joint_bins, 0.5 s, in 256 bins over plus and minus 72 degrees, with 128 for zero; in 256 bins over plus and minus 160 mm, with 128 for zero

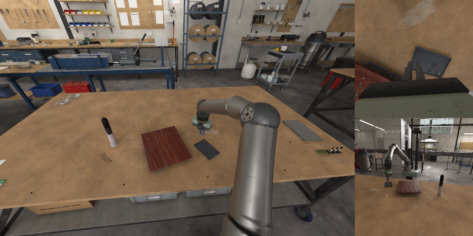R joints 29 46 37 84 -36 57 55, 648 -76 849, 9 -7 -99, -61 -80 0, 8. Torso joints 430. Base. Camera 19 142 1456, 80 -7 -60, -9 -100 0

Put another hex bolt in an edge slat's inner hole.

122 131 115 137 118 111 155 21 128 128 128 128
